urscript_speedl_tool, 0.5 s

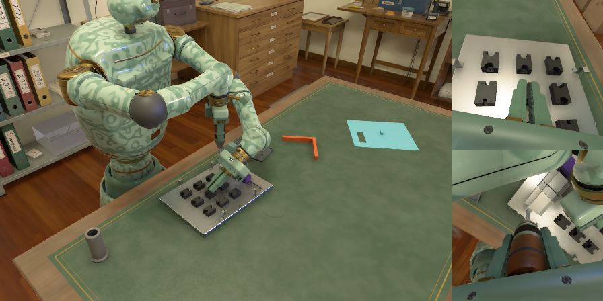R -26 627 1007, 1 100 0, 14 -1 -99, 38. L -50 726 848, -69 57 -45, -55 0 84, 6. Base. Camera 775, 0 57 82, 100 1 0

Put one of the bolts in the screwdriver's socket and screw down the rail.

speedl(in_tool([0.001, -0.001, 0.003, 0.00, 0.00, 0.00]), a=5) # right
rq_move(191) # right
speedl(in_tool([0.000, 0.000, 0.000, 0.00, 0.00, 0.00]), a=5) # left
rq_move(237) # left
set_base([0.000, 0.000, 0.000])
